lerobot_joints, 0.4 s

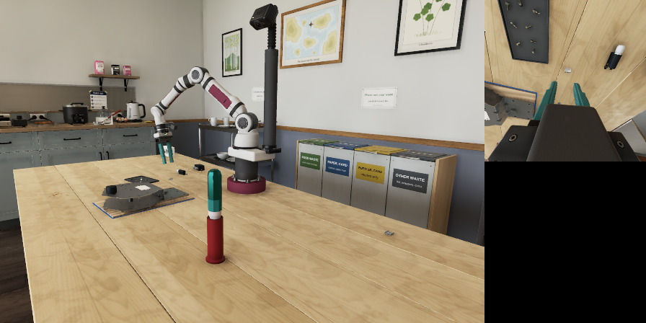R joints 61 43 87 -17 73 -10, 209 -349 94, -6 22 -97, -96 -28 -1, 33. Camera 809 1027 377, -60 -78 -19, -80 61 1
{"j1.pos": 61.1, "j2.pos": 43.0, "j3.pos": 87.3, "j4.pos": -16.9, "j5.pos": 73.1, "j6.pos": -9.7, "grip.pos": 41}

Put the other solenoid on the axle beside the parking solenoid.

{"j1.pos": 72.5, "j2.pos": 50.7, "j3.pos": 77.4, "j4.pos": -21.6, "j5.pos": 77.5, "j6.pos": -20.7, "grip.pos": 41}
